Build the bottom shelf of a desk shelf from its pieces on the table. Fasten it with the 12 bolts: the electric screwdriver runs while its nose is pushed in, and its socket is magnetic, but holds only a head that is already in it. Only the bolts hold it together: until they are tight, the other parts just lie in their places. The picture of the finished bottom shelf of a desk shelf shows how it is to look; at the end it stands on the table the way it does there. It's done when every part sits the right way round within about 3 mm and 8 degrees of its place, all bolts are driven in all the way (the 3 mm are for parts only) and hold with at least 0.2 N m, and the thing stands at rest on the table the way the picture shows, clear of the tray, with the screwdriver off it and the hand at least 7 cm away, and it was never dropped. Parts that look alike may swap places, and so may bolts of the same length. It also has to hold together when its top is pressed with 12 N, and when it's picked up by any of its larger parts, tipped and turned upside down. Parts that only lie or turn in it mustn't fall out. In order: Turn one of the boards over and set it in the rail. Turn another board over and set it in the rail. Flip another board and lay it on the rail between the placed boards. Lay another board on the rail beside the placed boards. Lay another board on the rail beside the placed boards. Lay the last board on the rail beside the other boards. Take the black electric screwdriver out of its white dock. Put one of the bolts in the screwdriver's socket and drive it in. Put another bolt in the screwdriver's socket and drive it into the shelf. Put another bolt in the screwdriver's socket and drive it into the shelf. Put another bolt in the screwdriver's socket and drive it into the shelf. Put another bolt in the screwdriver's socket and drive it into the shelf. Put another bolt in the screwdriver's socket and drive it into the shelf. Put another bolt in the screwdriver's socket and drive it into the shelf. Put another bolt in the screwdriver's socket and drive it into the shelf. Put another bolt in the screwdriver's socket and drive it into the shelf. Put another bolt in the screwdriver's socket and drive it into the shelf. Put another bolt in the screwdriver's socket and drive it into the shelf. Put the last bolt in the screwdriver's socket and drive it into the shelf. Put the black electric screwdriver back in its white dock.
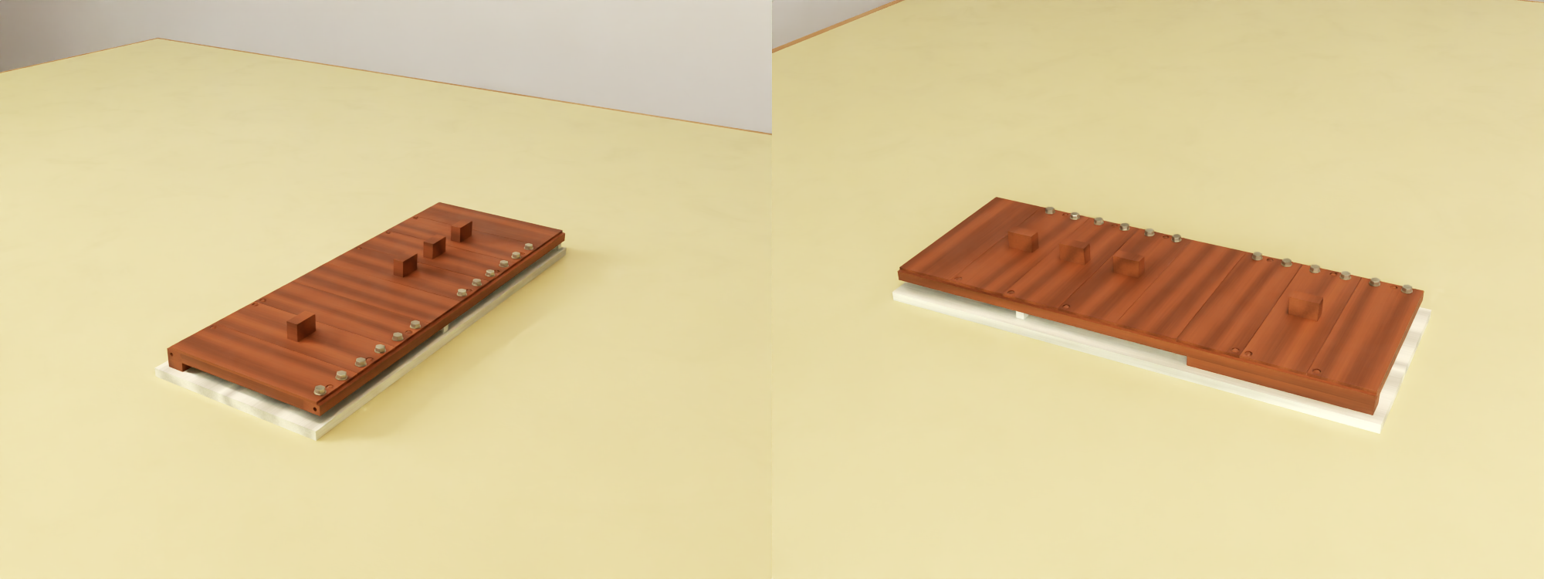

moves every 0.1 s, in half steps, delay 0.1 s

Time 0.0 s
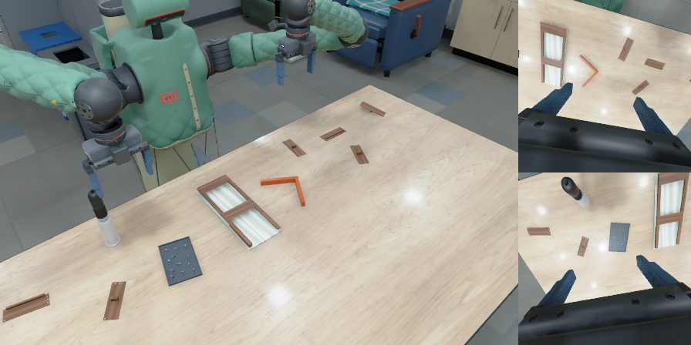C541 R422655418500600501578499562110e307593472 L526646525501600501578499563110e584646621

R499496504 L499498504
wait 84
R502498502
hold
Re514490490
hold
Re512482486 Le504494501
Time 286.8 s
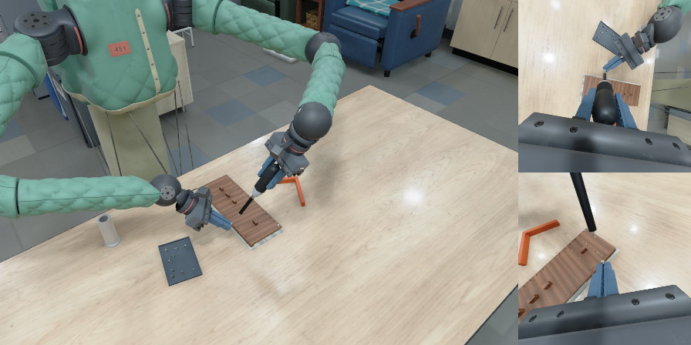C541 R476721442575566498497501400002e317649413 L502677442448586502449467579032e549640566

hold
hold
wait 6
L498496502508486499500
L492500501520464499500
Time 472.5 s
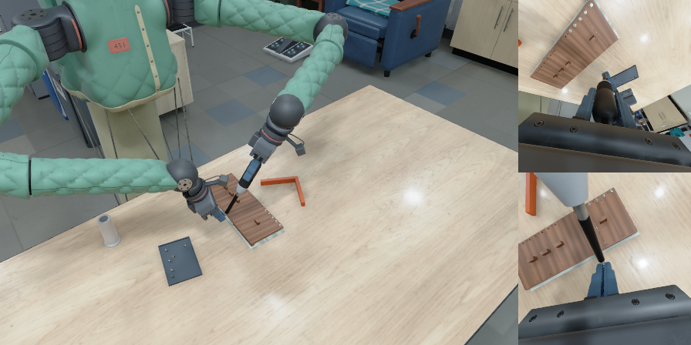C541 R470721450541590514532501405002e333630409 L491686456452586484474468409032e557631585

L496502499
L496502501
L496500501
L496500501496504499500
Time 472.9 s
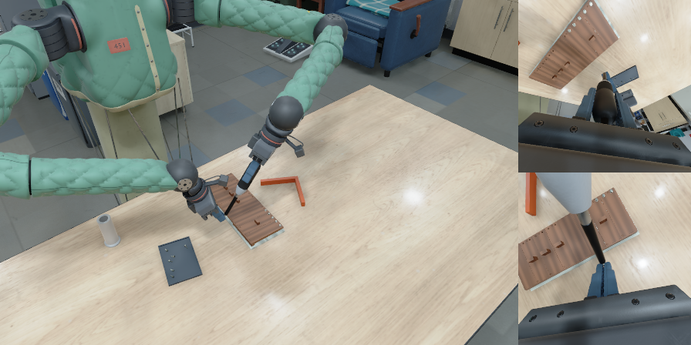C541 R470721450541590514532501405002e333630409 L490687456452586484474468409032e557632585

L495500503479536493500
L497500504457574487500
L497500504448592484500
L497500504446596482500
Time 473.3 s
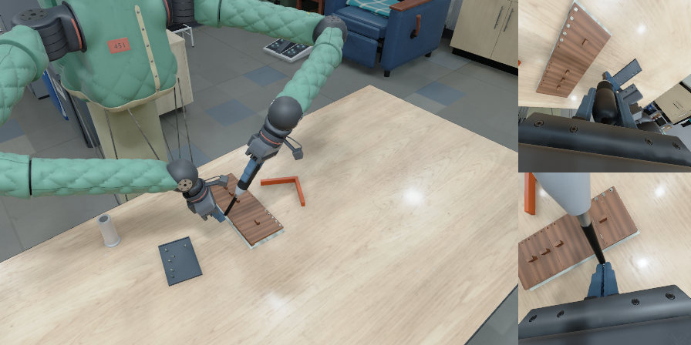C541 R470721450540590514532501405002e333630409 L490687456452586483449457425032e556634586

L498500502448592482500e493524491
L498500502448592484500
L498498502446594482500
R500494502500500498500 L498498502448592482500
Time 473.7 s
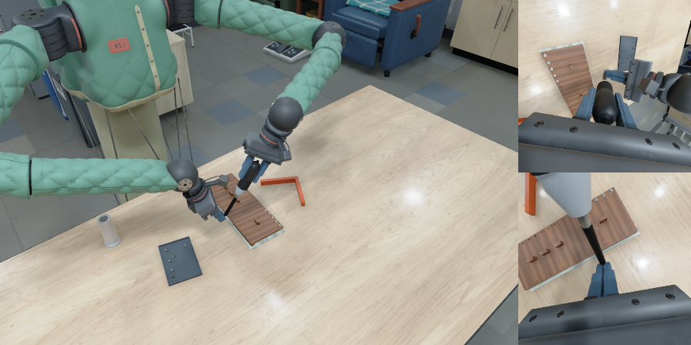C541 R470721450540590514532501405001e333630409 L489688456451585483414449496032e556639586

L498498502446594482500
L498498502446594484500
L498498502459572488500e494516489
L498498502479536493500
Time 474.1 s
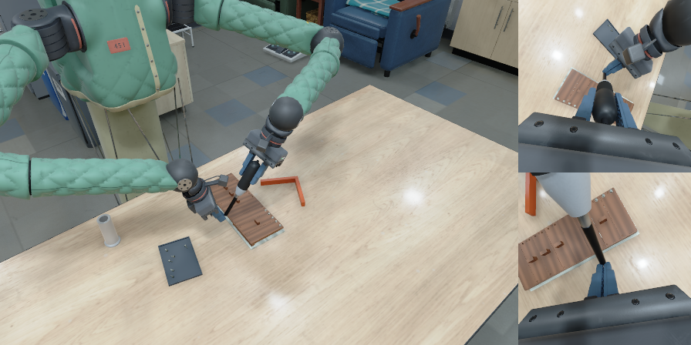C541 R470721450541590514531501405001e332630409 L489688457451585484427470561032e555644587

hold
hold
hold
hold
